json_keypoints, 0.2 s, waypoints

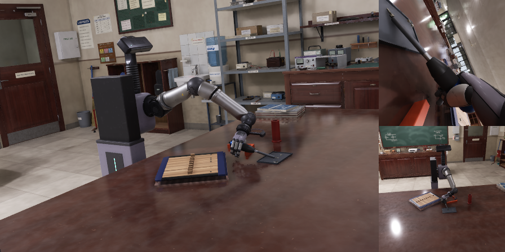R -42 -671 14, -37 16 -91, -90 -31 31, 0, tips 12 50 97, 17 40 99, 4 30 99, -9 38 95. Base. Camera -1496 -1586 526, 76 61 -20, 60 -79 -11
{"arm": {"points": [2.9, -690.5, 124.1, -33.1, -668.3, 11.3, -51.0, -674.5, 17.6], "thumb": [11.9, 49.9, 96.8], "index": [17.3, 39.9, 99.0], "middle": [4.3, 30.1, 99.2], "ring": [-9.0, 38.5, 95.1]}, "base": [0.0, 0.0, 0.000]}

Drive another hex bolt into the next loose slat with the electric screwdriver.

{"arm": {"points": [3.2, -692.1, 124.0, -32.6, -670.0, 11.2, -50.6, -676.2, 17.5], "thumb": [21.4, 62.1, 90.4], "index": [16.6, 37.1, 99.0], "middle": [4.3, 28.2, 99.0], "ring": [-8.9, 38.0, 94.9]}, "base": [-0.1, 0.0, 0.000]}
